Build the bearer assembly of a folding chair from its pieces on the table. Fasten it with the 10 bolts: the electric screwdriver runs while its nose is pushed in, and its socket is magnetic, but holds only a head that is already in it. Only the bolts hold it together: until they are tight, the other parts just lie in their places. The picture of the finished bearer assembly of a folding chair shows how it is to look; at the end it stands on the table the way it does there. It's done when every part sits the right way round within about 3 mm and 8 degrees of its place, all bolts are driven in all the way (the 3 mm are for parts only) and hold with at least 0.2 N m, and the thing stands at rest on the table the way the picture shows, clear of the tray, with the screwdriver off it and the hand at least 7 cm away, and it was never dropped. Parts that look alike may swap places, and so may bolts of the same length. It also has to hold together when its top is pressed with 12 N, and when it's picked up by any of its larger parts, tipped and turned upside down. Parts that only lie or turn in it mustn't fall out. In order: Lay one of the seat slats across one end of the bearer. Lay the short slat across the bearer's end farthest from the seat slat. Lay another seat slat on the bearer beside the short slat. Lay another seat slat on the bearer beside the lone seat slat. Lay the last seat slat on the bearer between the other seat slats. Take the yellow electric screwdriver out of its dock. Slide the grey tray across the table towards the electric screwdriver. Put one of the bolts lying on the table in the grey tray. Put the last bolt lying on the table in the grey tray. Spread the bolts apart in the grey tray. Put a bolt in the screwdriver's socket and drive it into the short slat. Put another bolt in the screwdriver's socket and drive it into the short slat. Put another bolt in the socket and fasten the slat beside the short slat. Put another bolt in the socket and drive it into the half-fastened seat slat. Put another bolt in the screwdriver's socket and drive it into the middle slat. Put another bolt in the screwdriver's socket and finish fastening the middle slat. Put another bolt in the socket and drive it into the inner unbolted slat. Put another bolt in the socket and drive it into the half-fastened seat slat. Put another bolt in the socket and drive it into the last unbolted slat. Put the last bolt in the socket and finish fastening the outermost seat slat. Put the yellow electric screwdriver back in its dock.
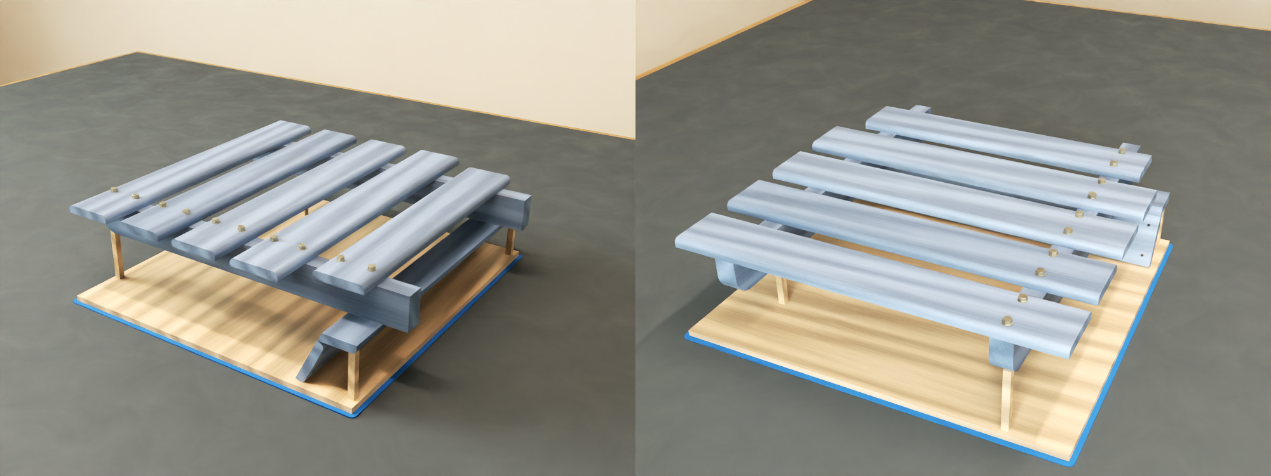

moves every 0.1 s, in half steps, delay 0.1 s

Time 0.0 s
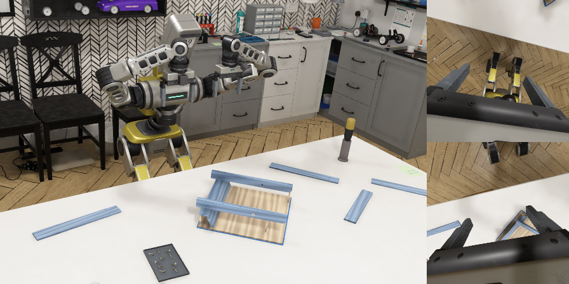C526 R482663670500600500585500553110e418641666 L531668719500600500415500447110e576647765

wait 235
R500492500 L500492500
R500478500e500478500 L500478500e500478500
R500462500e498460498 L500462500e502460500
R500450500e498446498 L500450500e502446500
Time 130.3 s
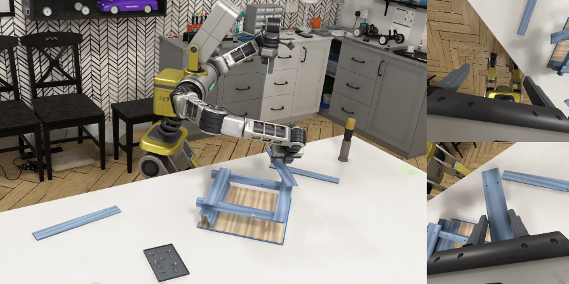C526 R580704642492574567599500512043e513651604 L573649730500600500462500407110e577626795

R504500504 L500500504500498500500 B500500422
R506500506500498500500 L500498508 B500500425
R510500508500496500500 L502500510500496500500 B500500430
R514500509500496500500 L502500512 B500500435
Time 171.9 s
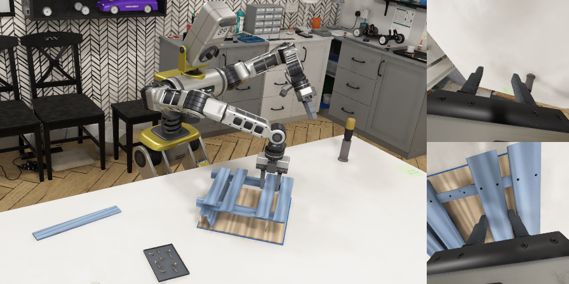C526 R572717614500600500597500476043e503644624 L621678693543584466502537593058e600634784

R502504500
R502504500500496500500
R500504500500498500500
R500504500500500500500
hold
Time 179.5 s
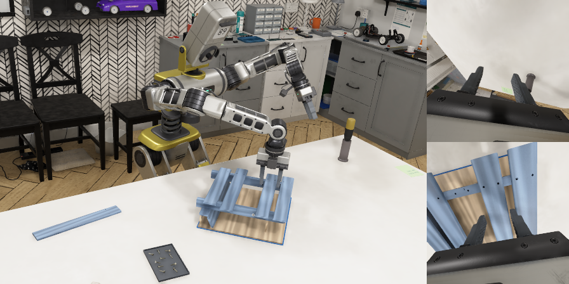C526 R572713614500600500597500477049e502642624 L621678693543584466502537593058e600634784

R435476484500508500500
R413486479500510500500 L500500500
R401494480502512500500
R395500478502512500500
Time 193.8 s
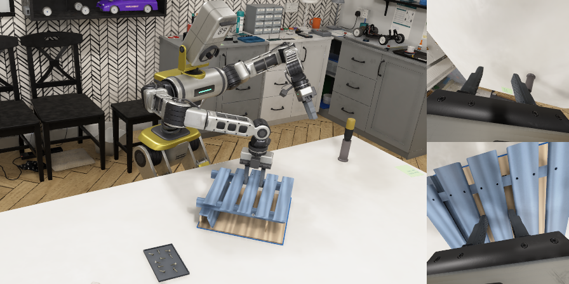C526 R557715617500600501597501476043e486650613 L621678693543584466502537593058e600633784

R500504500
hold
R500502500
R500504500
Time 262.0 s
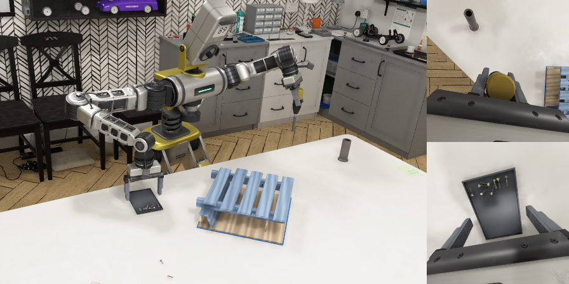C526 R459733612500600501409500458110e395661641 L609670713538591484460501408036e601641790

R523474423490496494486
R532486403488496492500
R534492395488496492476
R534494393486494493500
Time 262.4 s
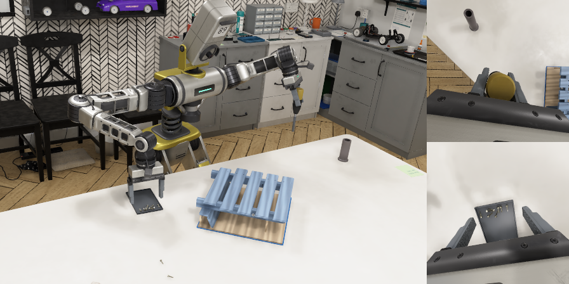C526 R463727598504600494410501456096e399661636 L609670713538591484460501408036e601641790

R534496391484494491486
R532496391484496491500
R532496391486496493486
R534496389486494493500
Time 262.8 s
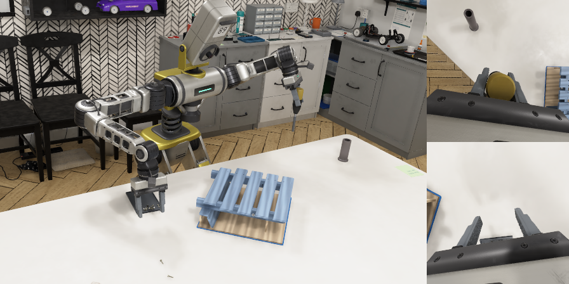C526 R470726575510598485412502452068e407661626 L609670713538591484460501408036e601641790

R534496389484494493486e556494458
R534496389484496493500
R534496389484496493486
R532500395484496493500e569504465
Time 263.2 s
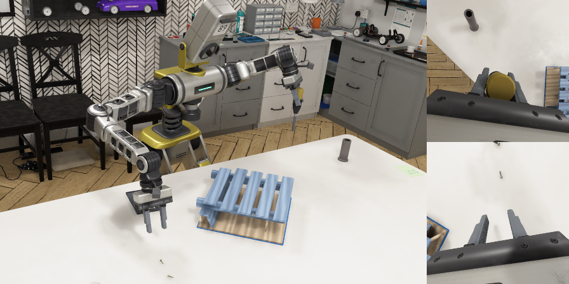C526 R478725549517595474414502449027e420661617 L609670713539591484460501408036e601640790

R528500403486496495486 Le500504498
R523504421488496494500e563508476
R518512443490498496500
R509510464
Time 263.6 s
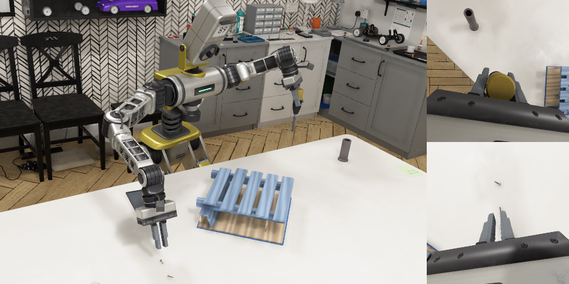C526 R484726530522592467416501446012e435663610 L609670713538591484460501408036e601641790

R501518486
R500516494498500500500
R500510498
R500506500
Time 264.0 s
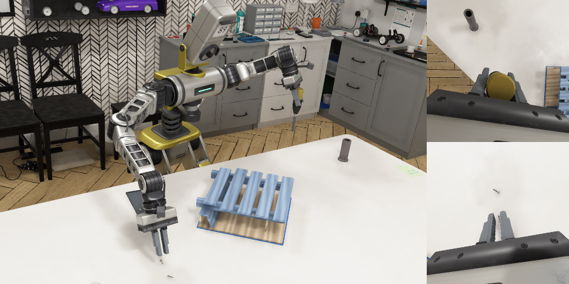C526 R485729527522591465416500446012e440665609 L609670713538591484460501408036e601641790

hold
hold
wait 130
R498506500
R498518502
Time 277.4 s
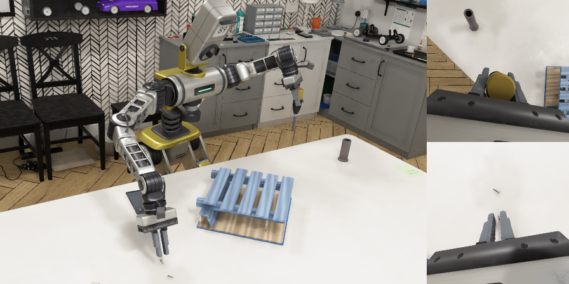C526 R485729527522591465416500446012e440665609 L609670713538591484460501408036e601641790

R500526502500498500500
R502524502
R500518502
R500512500
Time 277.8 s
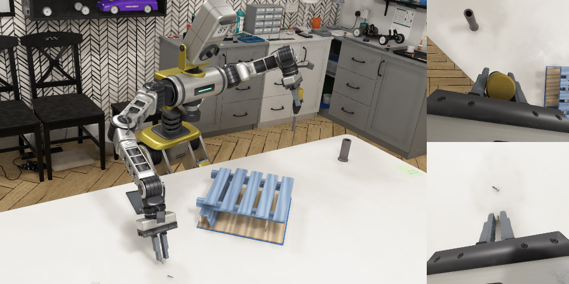C526 R485734527523591465416500445012e440667609 L609670713538591484460501408036e601641790

R500510500
R502508500
hold
R500500500
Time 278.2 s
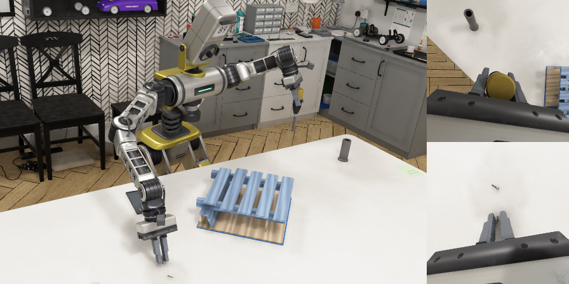C526 R485736527523591465416500445012e441668609 L609670713538591484460501408036e601641790

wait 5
R500502500
hold
R500504502
hold
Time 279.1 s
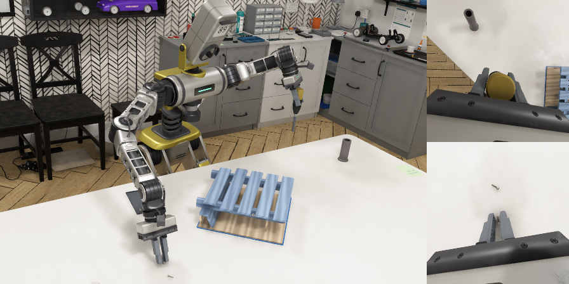C526 R485736527523591465416500445012e441668609 L609670713538591484460501408036e601641790

hold
R500502500
R500504500
R500504500
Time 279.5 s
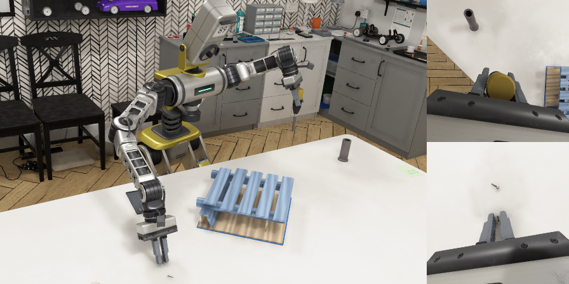C526 R485737528523591465416500445012e441668609 L609670713538591484460501408036e601641790

hold
R500504500
hold
R500506500
hold
R500500500
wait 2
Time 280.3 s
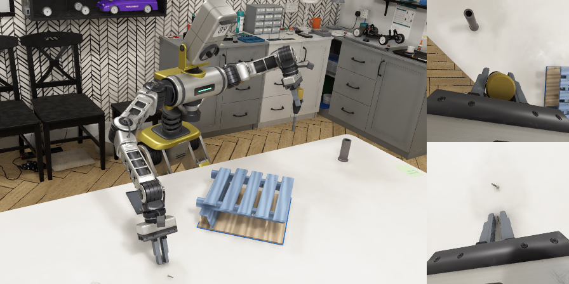C526 R485737528523591465416500445012e441668609 L609670713538591484460501408036e601641790

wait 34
R500500500500500500488
hold
hold
hold
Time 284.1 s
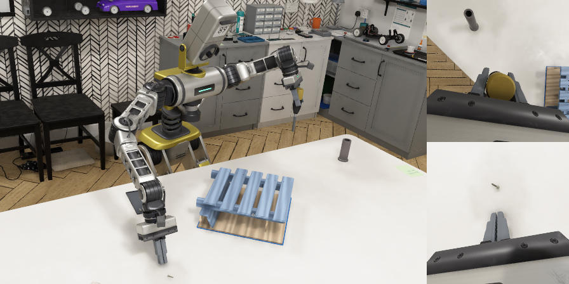C526 R485737528523591465416500445002e441668609 L609670713538591484460501408036e601641790

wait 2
R500498500
R500482500
R498468506502504500500
R493462526504514498500
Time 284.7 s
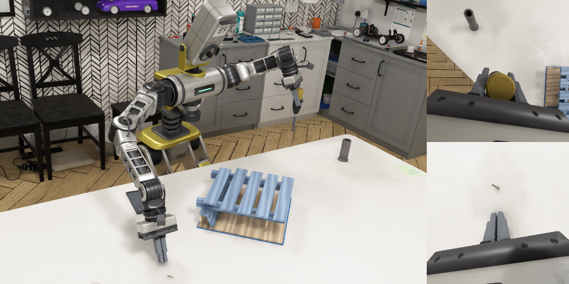C526 R485735528523591465416500446002e441668609 L609670713538591484460501408036e601641790

R486466549508524498500
R481476575512536498500
R477486591512544496500
R476492597512550496500
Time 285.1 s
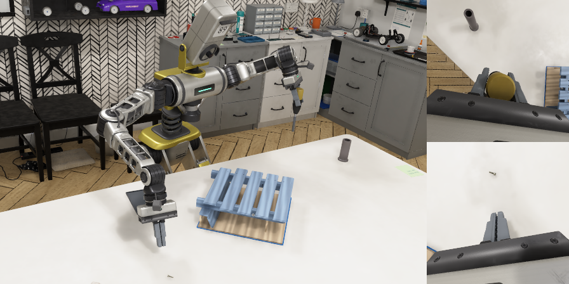C526 R482729540517593466407504464002e430663612 L609670713538591484460501408036e601641790

R474494599512550496500
R472494599510550498500
R470492601508552500500
R470492603506552502500
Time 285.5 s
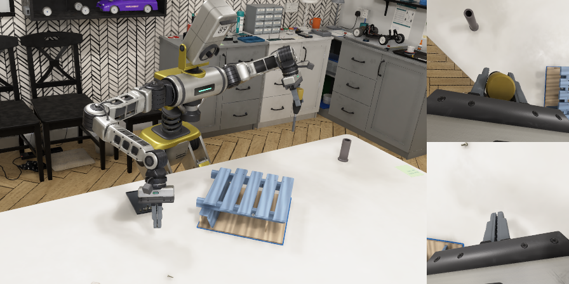C526 R477727558509594467400508496002e416662619 L609670713538591484460501408036e601641790

R468492603506552502500
R466494601504554504500
R464498601504556506500
R466500603504558510500
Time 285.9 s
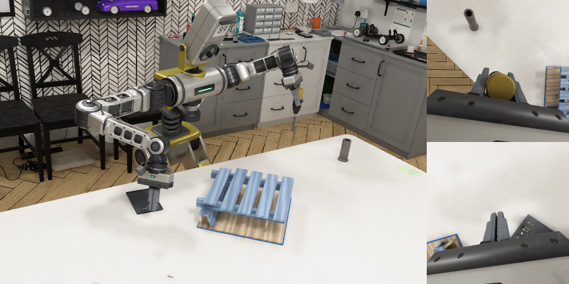C526 R470725582494595470408506538002e408661626 L609670713538591484460501408036e601641790

R466502603502560510500
R466504601500560512500
R466506599499560514500
R471508589496554512500
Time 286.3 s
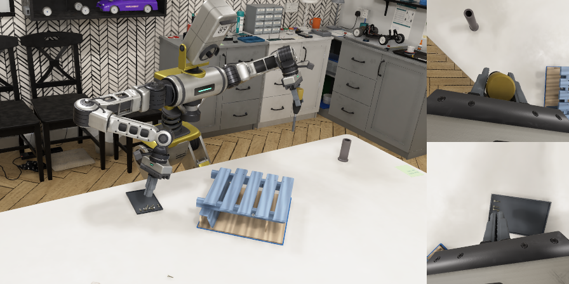C526 R464725601478594475428502570002e406661628 L609670713538591484460501408036e601641790

R477512575496546510500
R482516557498534508500
R487518539498522506500
R493518520
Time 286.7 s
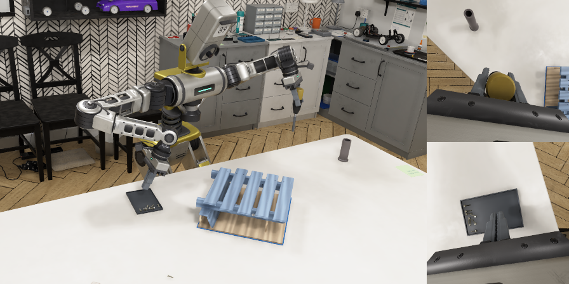C526 R458728618463591483457500590002e408662626 L609670713538591484460501408036e601641790

R498516506500504502500
R500512500
R500506500500500500500
hold
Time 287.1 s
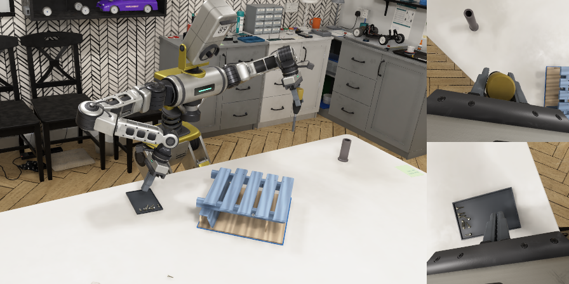C526 R458731620461591484460499592002e410662624 L609670713538591484460501408036e601641790

hold
R500502500
hold
hold
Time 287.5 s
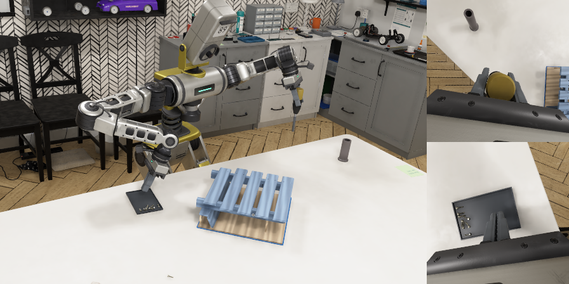C526 R458731620461591484460499592002e409662625 L609670713538591484460501408036e601641790

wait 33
R500510500
R498520500
R500524500
R500518500
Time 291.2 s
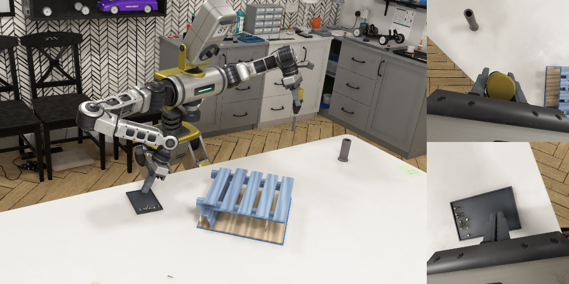C526 R458733620461591484460499592002e410663624 L609670713538591484460501408036e601641790

R500512500
R500508500500500500514
R500504500500500500508
hold
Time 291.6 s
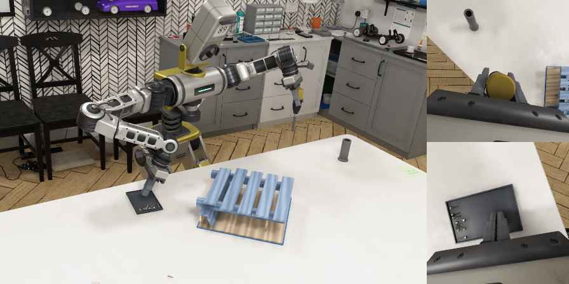C526 R458736620461591484460499591002e411663623 L609670713538591484460501408036e601641790

hold
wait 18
R500498500
R500494500
R500488500
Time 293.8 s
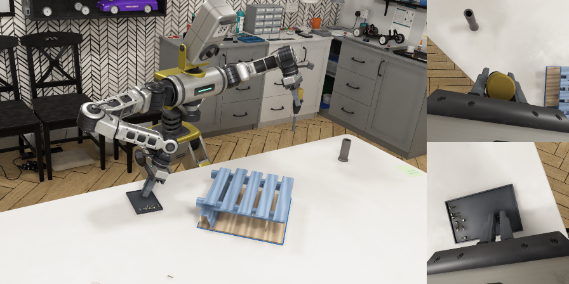C526 R458736620461591484460499591010e411663623 L609670713538591484460501408036e601641790

R500480498
R502470490
R507464476498496500500
R518470445496492500500
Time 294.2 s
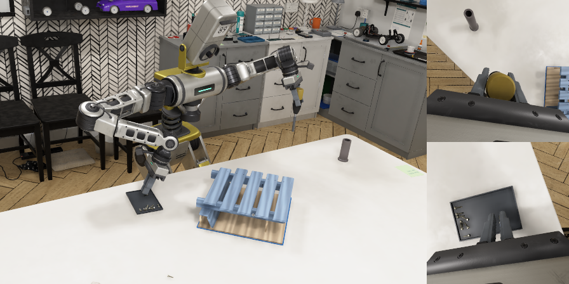C526 R458732619462591484460499591010e410662624 L609670713538591484460501408036e601641790

R529482419496490500504
R536492401496488500500
R538498394494486500500
R536498393492484502500
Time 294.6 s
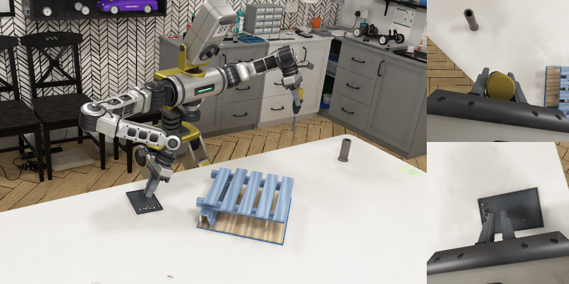C526 R463728604463590479453502588014e414663621 L609670713538591484460501408036e601641790

R536498395492482502500
R538498392490480502500
R538500392488478502500e545500476
R536498391488474504505
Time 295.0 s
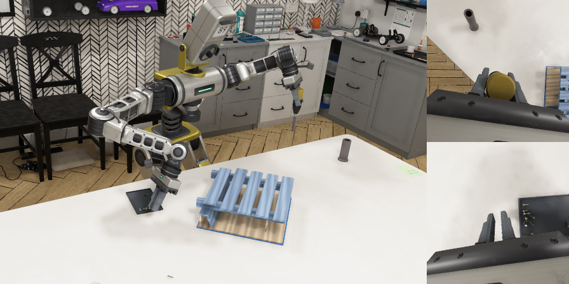C526 R471727581465588470443505582014e422664616 L609670713538591484460501408036e601641790

R534496389484470507506
R532496387478460511500
R532494385475452517503
R530494385475454519500
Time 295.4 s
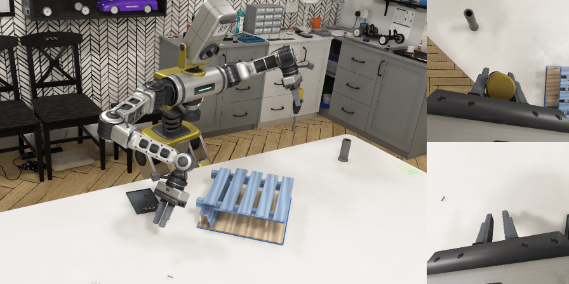C526 R478726557469583453426510567020e431665612 L609670713538591484460501408036e601641790

R532494387477460519503e546504486
R534494389479468517500
R534492391479472517500
R532496399483476517500
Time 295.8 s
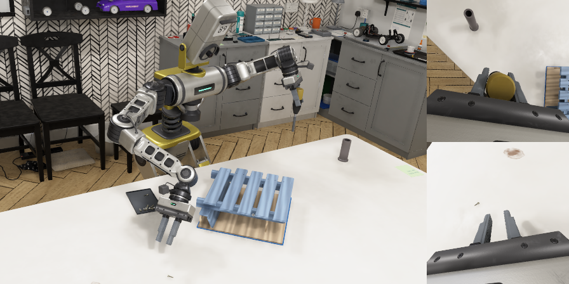C526 R484725536474571435410507544026e442666609 L609670713538591484460501408036e601641790

R527502411485480515500
R520514435488484510500
R513522461492490506505
R507524482
